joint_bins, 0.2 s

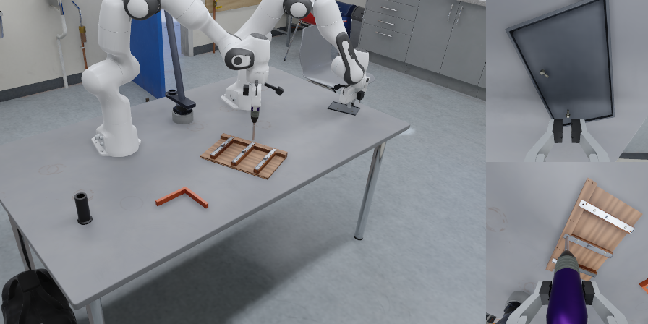R joints 19 13 33 124 -10 46 13, 404 79 208, 1 0 -100, 72 -70 0, 35. L joints -9 33 -31 129 37 27 115, 439 723 42, 0 0 -100, -9 100 0, 10. Camera 1582 -1088 986, -61 58 -54, 67 74 4

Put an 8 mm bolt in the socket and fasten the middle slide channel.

129 130 127 129 126 126 129 0 128 128 128 128 128 128 128 31
